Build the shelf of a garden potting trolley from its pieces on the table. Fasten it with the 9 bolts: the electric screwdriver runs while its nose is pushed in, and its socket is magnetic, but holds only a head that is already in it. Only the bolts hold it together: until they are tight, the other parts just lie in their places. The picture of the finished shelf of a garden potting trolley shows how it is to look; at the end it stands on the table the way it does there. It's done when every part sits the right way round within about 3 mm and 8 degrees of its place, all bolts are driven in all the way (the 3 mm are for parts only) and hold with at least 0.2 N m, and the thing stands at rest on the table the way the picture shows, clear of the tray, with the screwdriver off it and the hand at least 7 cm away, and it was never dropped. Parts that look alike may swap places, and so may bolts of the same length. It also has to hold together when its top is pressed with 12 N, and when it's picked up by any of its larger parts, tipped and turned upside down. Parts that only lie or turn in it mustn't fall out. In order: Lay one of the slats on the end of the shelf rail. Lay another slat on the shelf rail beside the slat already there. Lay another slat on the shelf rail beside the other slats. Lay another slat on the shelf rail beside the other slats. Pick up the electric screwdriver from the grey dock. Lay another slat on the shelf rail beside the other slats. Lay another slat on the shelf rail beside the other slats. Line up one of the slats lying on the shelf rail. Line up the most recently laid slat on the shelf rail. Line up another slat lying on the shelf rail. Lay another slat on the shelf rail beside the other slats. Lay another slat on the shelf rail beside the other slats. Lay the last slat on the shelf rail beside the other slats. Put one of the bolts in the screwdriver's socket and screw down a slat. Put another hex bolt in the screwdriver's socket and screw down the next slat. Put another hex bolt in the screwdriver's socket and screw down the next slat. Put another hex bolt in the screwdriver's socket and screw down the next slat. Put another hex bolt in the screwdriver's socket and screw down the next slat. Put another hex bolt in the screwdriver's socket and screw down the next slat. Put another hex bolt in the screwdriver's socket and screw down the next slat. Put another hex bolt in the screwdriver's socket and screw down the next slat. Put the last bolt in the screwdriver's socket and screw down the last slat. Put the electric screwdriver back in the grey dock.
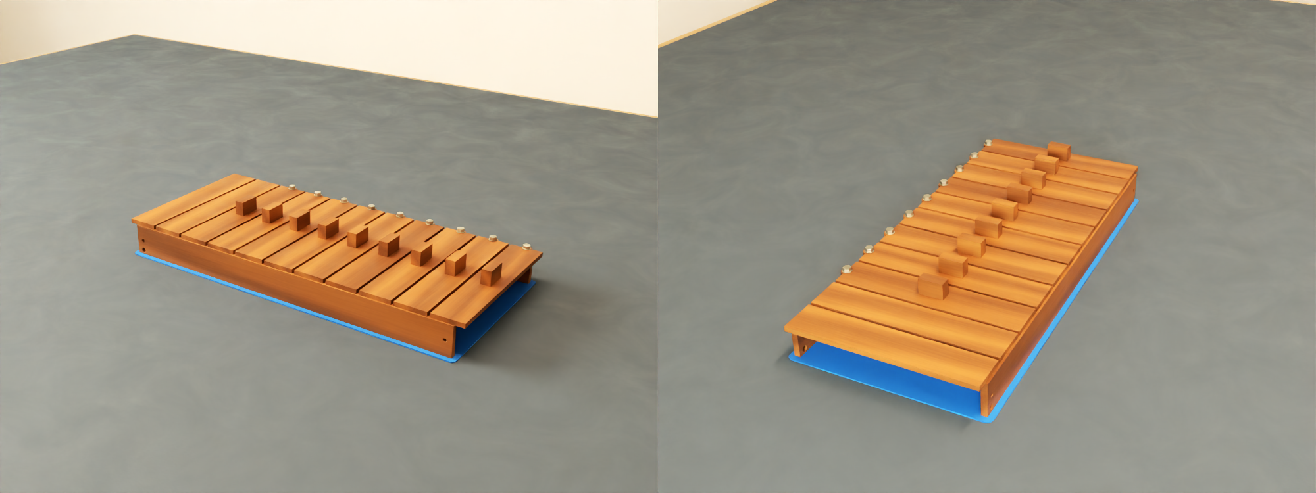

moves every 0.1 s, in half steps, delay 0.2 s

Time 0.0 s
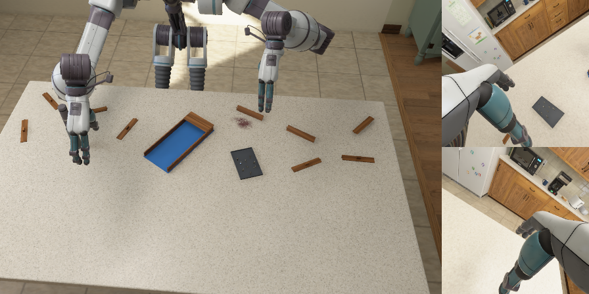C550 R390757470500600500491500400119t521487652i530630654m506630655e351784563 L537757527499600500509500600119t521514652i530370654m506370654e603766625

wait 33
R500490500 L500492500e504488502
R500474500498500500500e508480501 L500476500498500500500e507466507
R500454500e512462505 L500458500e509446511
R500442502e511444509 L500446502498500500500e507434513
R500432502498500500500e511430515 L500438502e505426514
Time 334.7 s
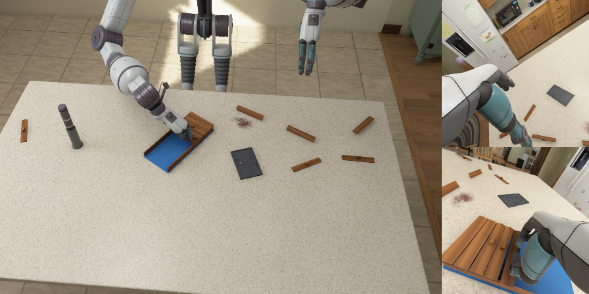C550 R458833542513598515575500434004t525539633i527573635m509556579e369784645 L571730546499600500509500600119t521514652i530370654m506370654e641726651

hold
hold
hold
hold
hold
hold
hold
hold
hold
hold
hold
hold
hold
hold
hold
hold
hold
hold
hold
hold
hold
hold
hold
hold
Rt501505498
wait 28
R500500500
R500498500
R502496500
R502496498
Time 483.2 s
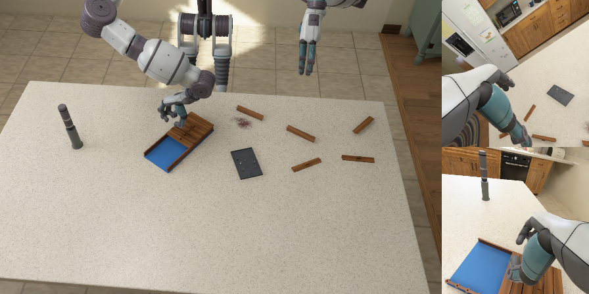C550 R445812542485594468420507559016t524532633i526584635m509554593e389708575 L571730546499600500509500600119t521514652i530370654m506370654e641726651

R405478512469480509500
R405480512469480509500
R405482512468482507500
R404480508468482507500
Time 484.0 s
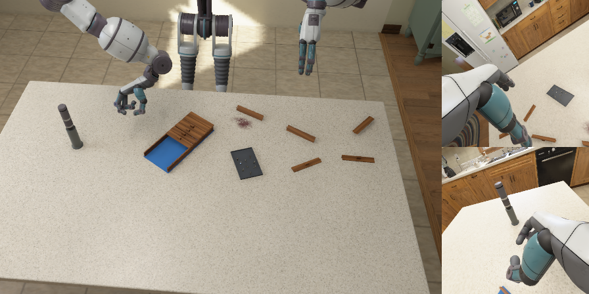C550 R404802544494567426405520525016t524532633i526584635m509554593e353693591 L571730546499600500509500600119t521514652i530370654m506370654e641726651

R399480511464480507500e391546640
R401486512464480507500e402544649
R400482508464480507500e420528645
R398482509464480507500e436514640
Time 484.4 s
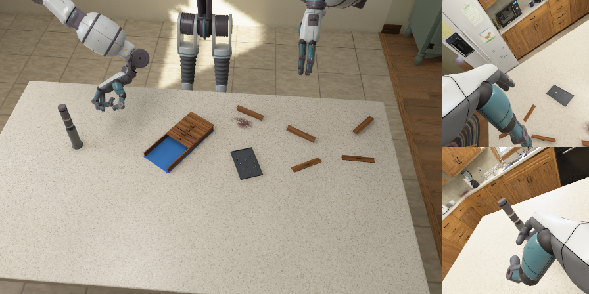C550 R383798546503548413402518507016t524532633i526584635m509554593e329702618 L571730547499600500509500600119t521514652i530370654m506370654e641726651

R398486509466478507500
R398484509466478507500e458502616
R400484508466480507500
R402486508468480507500e479504586
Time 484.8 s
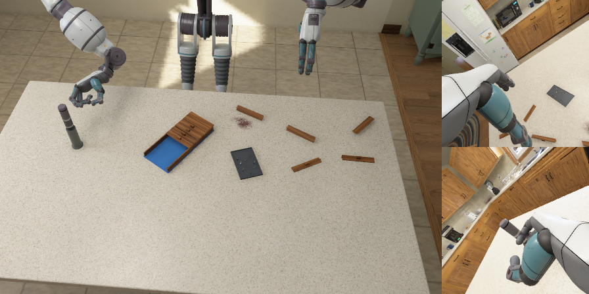C550 R362792547515526405402513488016t524532633i526584635m509554593e314705646 L571730547499600500509500600119t521514652i530370654m506370654e641726651

R414482503472482506500
R428490506478486506500
R448496502484490503500
R466496501488494501500
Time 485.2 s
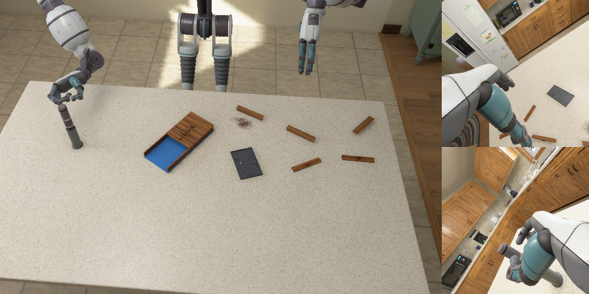C550 R344788548528506404404504472016t524532633i526584635m509554593e309705665 L571730547499600500509500600119t521514652i530370654m506370654e641726651

R480496500
hold
hold
hold
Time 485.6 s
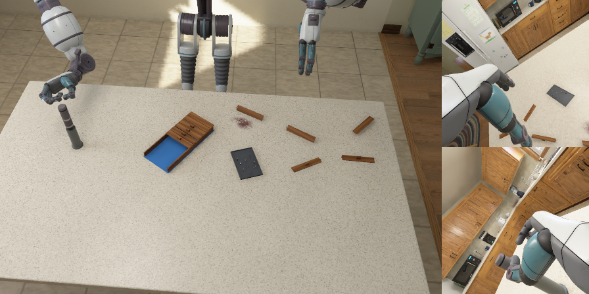C550 R337787549532500405405501468016t524532633i526584635m509554593e309705668 L571730546499600500509500600119t521514652i530370654m506370654e641726651

hold
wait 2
Rt505502502i500501500m500501501
Rt531517503i501506499m499503509
Rt553539494i504507497m498516526
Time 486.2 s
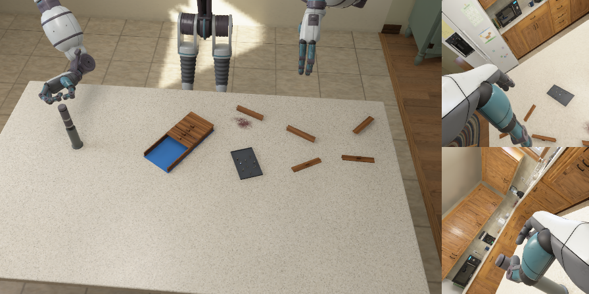C550 R337787549532500405405501468016t525532633i526584635m509554593e309705668 L571730546499600500509500600119t521514652i530370654m506370654e641726651

Rt555559478i504509496m498532536
Rt529570460i505511496m499544532
Rt506550468i504509498
Rt499523483
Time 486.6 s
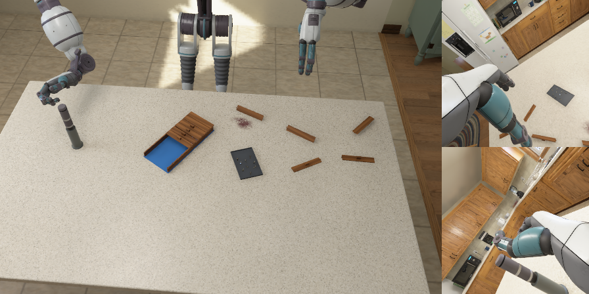C550 R337787549532500405405501468000t586578624i530593632m507576626e309705668 L571730546499600500509500600119t521514652i530370654m506370654e641726651

Rt494508496m500508502
Rt497503499
hold
hold
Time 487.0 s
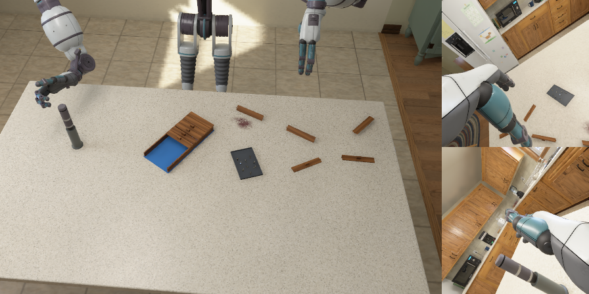C550 R337787549532500405405501468000t586615599i533600630m507603637e309705668 L571730547499600500509500600119t521514652i530370654m506370654e641726651

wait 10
R503500492
R508500479
R513500465
R518500454
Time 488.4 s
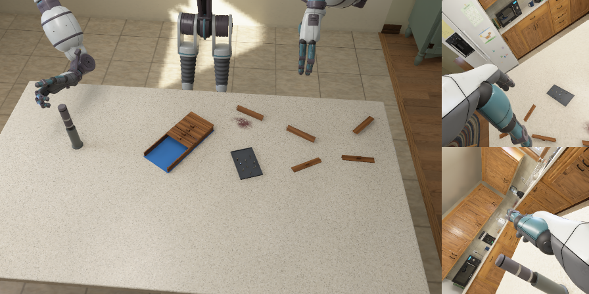C550 R338787548532500405405501468000t584617598i533600630m507605638e309705667 L571730547499600500509500600119t521514652i530370654m506370654e641726651

R524500450
R526500450
R528498451
R526498454
